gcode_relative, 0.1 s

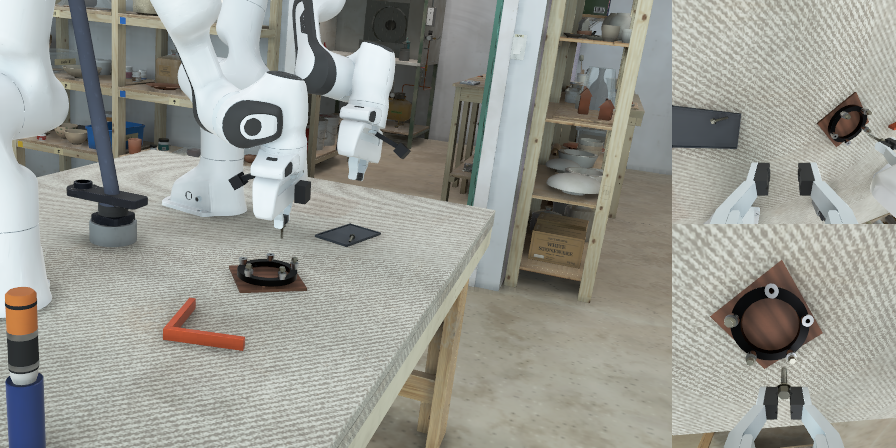R 407 -9 128, 0 11 -99, -8 99 11, 10. L 477 215 189, 0 -24 -97, -1 -97 24, 24. Camera 952 -1217 528, -32 90 -29, 93 36 9

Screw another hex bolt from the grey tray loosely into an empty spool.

T1 G91 G1 X-10.5 Y-1.9 Z-0.7 A-0.9 B-0.2 C8.6 S5.4
T2 G91 G1 X-2.6 Y9.2 Z-6.6 A1.0 B1.7 C8.8 S27.0
